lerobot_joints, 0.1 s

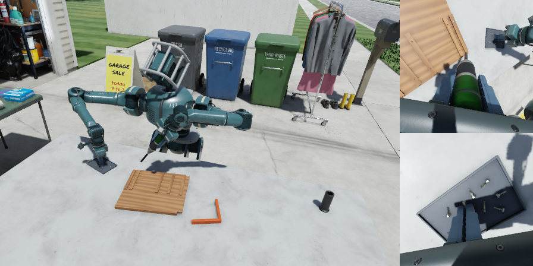R joints 111 64 -125 123 -91 72 98, 369 -274 15, 0 0 -100, -67 -75 0, 2. L joints 114 50 -92 114 -54 67 -145, 387 77 242, 0 -57 -82, -47 -73 50, 35. Torso joints 257. Base. Camera 1360 533 930, -83 -21 -51, -27 96 4
{"right_j1.pos": 111.3, "right_j2.pos": 64.0, "right_j3.pos": -124.8, "right_j4.pos": 123.2, "right_j5.pos": -90.7, "right_j6.pos": 71.9, "right_j7.pos": 98.2, "right_grip.pos": 1, "left_j1.pos": 114.4, "left_j2.pos": 50.2, "left_j3.pos": -91.9, "left_j4.pos": 114.0, "left_j5.pos": -53.9, "left_j6.pos": 67.5, "left_j7.pos": -144.6, "left_grip.pos": 32, "t1.pos": 256.6, "forward.pos": 0.0, "left.pos": 0.0, "turn_left.pos": 0.0}

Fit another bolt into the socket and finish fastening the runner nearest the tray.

{"right_j1.pos": 111.8, "right_j2.pos": 64.2, "right_j3.pos": -124.4, "right_j4.pos": 123.3, "right_j5.pos": -90.2, "right_j6.pos": 72.5, "right_j7.pos": 98.1, "right_grip.pos": 0, "left_j1.pos": 114.5, "left_j2.pos": 50.3, "left_j3.pos": -91.7, "left_j4.pos": 113.9, "left_j5.pos": -53.7, "left_j6.pos": 67.6, "left_j7.pos": -144.7, "left_grip.pos": 0, "t1.pos": 256.7, "forward.pos": -0.1, "left.pos": 0.0, "turn_left.pos": 0.0}
